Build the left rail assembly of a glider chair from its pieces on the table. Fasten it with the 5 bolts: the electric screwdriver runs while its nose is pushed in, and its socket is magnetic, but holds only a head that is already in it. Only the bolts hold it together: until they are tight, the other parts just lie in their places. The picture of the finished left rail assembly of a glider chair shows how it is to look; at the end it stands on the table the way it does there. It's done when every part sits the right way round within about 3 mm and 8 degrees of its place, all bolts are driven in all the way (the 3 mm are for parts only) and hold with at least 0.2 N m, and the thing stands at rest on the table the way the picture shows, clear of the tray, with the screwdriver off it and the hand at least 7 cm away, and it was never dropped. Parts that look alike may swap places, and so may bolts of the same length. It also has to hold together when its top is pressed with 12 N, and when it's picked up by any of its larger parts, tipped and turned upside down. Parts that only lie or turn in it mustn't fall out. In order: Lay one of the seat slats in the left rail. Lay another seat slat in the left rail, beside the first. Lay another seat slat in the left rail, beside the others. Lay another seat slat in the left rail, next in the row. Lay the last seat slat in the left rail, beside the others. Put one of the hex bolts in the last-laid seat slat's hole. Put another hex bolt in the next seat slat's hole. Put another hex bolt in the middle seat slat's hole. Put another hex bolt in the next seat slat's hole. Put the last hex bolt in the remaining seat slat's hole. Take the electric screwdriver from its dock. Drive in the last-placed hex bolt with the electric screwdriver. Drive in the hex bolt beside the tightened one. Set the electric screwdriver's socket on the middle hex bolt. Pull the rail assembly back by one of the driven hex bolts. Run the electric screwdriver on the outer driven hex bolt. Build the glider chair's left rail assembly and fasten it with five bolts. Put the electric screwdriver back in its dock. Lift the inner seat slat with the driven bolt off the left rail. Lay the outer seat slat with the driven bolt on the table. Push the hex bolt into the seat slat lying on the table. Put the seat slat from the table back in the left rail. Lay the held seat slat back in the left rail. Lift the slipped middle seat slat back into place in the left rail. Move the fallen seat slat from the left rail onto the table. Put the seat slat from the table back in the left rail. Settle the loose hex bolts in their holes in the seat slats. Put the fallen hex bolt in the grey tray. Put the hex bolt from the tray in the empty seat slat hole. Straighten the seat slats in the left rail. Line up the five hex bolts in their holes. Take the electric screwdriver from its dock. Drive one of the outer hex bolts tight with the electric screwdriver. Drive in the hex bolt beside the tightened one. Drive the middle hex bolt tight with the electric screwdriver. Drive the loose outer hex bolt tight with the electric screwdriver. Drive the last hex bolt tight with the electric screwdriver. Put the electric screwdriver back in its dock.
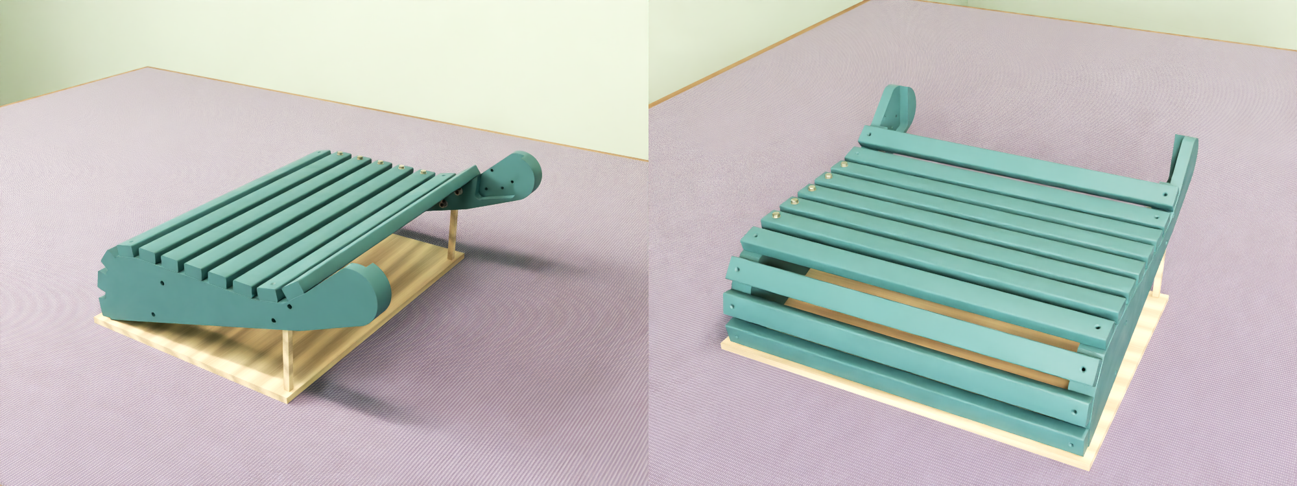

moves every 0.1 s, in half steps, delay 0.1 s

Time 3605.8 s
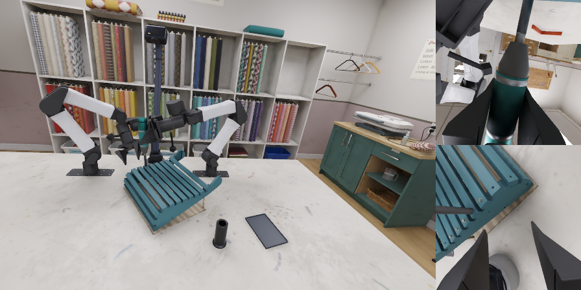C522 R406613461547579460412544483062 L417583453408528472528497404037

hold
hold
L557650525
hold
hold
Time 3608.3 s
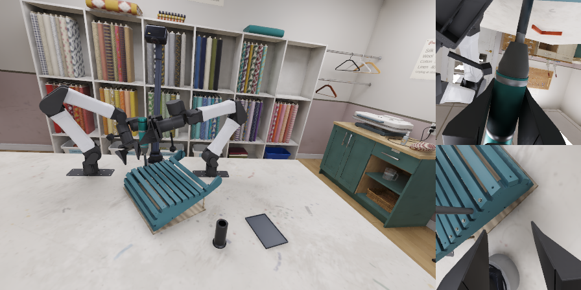C522 R406613461547579460412544483062 L418583453408528472528497404037

hold
hold
hold
hold
hold
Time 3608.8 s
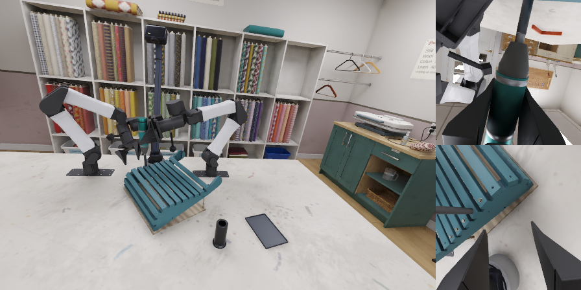C522 R406613461547579460412544483062 L418583453408528472528497404037

hold
hold
hold
hold
hold
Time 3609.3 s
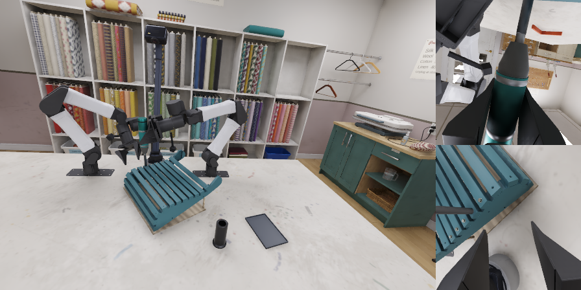C522 R406613461547579460412544483062 L418583453408528472528497404037

hold
hold
hold
hold
hold
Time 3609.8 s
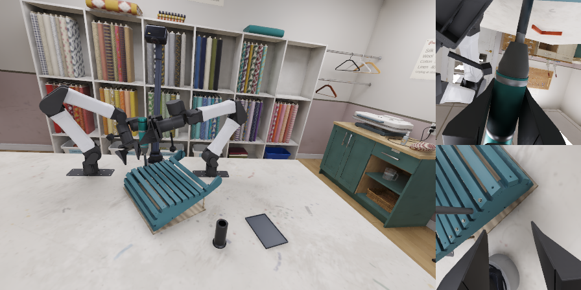C522 R406613461547579460412544483062 L418583453408528472528497404037

hold
hold
hold
hold
hold
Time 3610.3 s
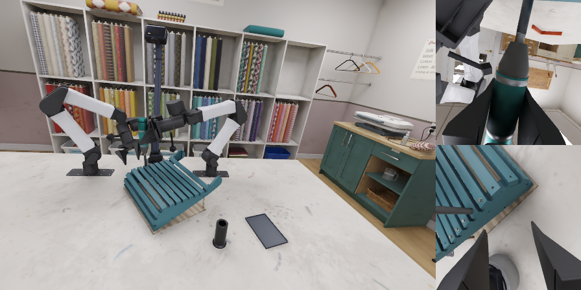C522 R406613461547579460412544483062 L418583453408528472528497404037

hold
hold
hold
hold
hold
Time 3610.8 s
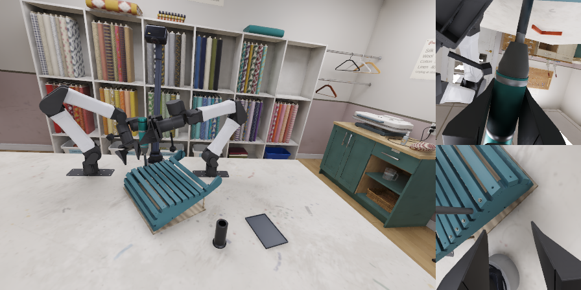C522 R406613461547579460412544483062 L418583453408528472528497404037

hold
hold
hold
hold
hold
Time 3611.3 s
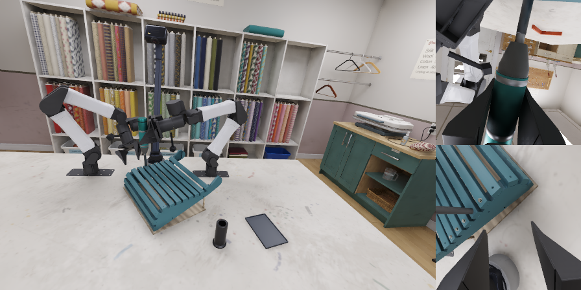C522 R406613461547579460412544483062 L418583453408528472528497404037

hold
hold
hold
hold
hold
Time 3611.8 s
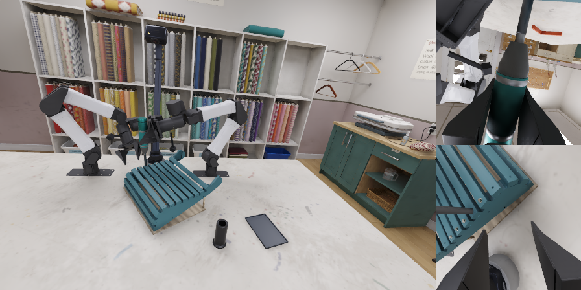C522 R406613461547579460412544483062 L418583453408528472528497404037

hold
hold
hold
hold
hold
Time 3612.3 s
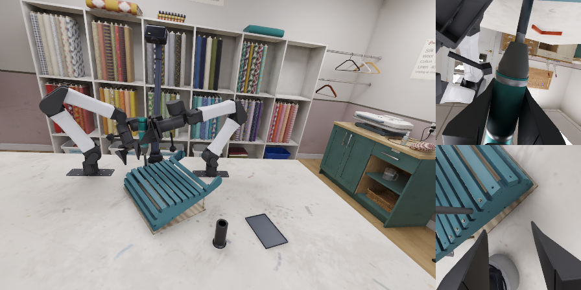C522 R406613461547579460412544483062 L418583453408528472528497404037

hold
hold
hold
hold
hold
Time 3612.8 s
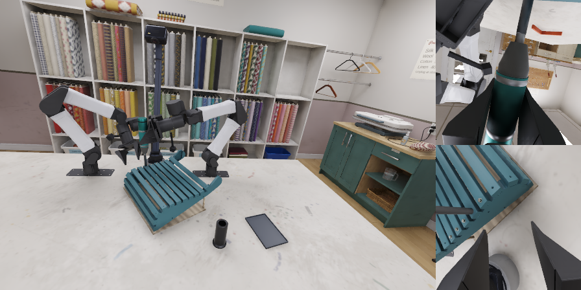C522 R406613461547579460412544483062 L418583453408528472528497404037

hold
hold
hold
hold
hold
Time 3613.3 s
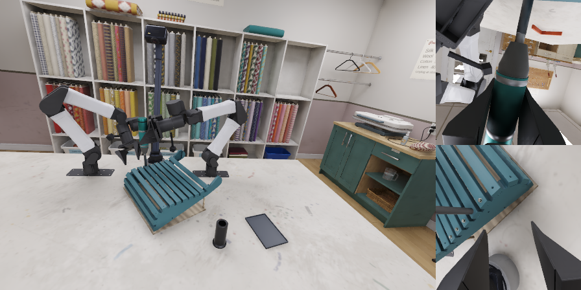C522 R406613461547579460412544483062 L418583453408528472528497404037

hold
hold
hold
hold
hold
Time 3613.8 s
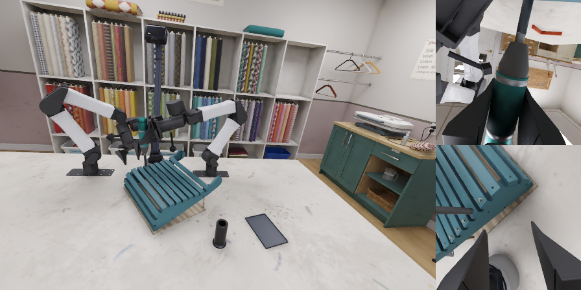C522 R406613461547579460412544483062 L418583453408528472528497404037

hold
hold
hold
hold
hold
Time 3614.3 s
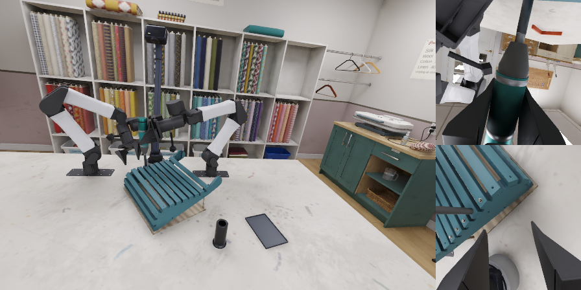C522 R406613461547579460412544483062 L418583453408528472528497404037

L553644524528498448500
L544620519523498457500
L533590514516498467500
L522552509509498482500
L512514503502498494500
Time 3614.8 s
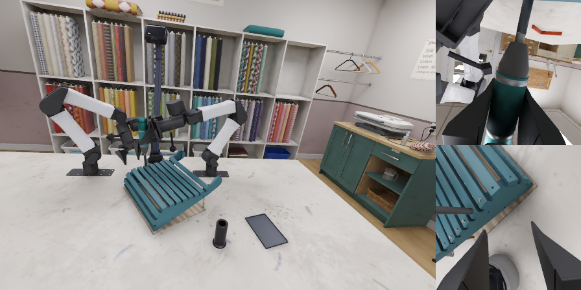C522 R406613461547579460412544483062 L418582453408527472529497404037

L504470499493500508500
L497430497487500521500
L491402495483500530500
L489380495479500536500
L489376495479500537500
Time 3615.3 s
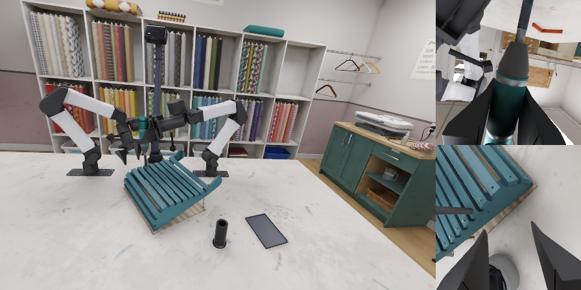C522 R406613461547579460412544483062 L418580453407525471529496404037

L489382495479500536500
L489400495483500530500
L489418495486500527500
L491420495486500525500
L491422495
